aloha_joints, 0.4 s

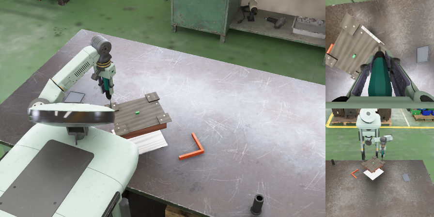R joints -76 110 63 94 67 113 159, 640 199 323, 1 0 -100, 11 99 0, 27. Torso joints 616. Base. Camera -470 -560 1448, 67 29 -69, 39 -92 -1
[-1.335, 1.912, 1.101, 1.639, 1.170, 1.976, 2.778, 0.22, 0.616, 0.000, 0.000, 0.000]

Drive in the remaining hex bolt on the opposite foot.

[-1.333, 1.920, 1.094, 1.629, 1.166, 1.984, 2.780, 0.00, 0.616, 0.000, 0.000, 0.000]
